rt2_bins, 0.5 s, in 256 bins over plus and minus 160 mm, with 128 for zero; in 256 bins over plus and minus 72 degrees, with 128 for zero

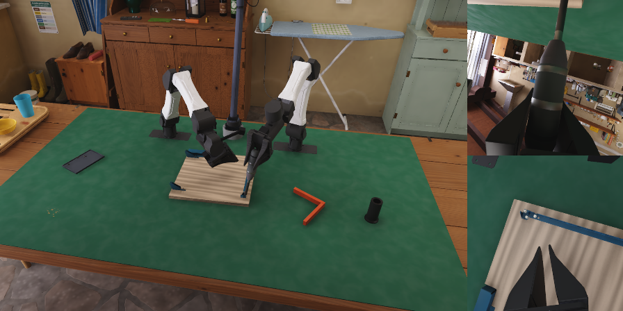R 293 64 72, -27 42 -87, 86 50 -3, 12. L 448 144 164, 85 -41 -32, 40 91 -9, 35. Camera 1441 267 916, -80 -15 -58, -18 98 0

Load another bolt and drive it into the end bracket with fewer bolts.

0 128 128 128 128 128 128 213 126 130 125 128 128 129 170
